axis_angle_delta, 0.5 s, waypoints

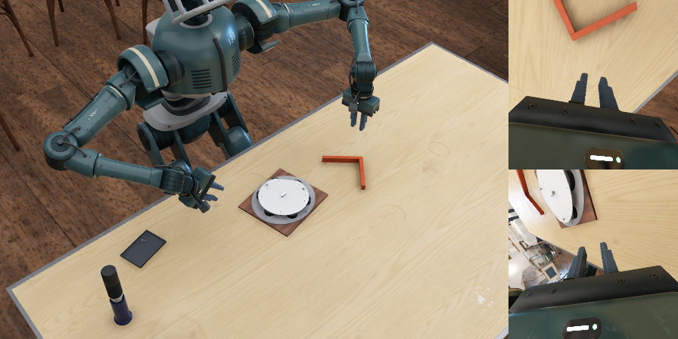R 337 -185 84, -4 69 -73, 5 -72 -69, 26. L 409 340 98, 0 0 -100, -98 -20 0, 22. Base. Camera 1393 -872 1432, -55 44 -71, 64 77 -2

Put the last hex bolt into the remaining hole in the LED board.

right position: -1.2 -5.9 -0.4; rotation: -0.37 0.60 -0.71 34.2
base: 0.0 0.0 0.0
